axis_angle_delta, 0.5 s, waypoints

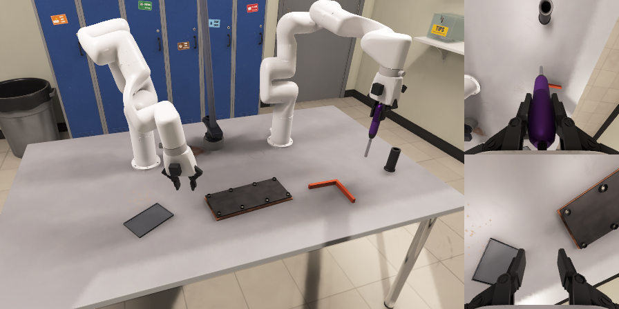R 406 -218 115, -3 15 -99, 47 87 12, 50. L 436 528 307, 0 0 -100, 99 16 0, 30. Camera 1318 -363 816, -80 28 -54, 32 95 2

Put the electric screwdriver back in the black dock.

right position: -0.5 -7.9 1.5; rotation: -0.53 -0.19 0.82 15.2
left position: -1.1 12.3 1.6; rotation: 0.02 -0.01 1.00 20.9; gripper: 0.0
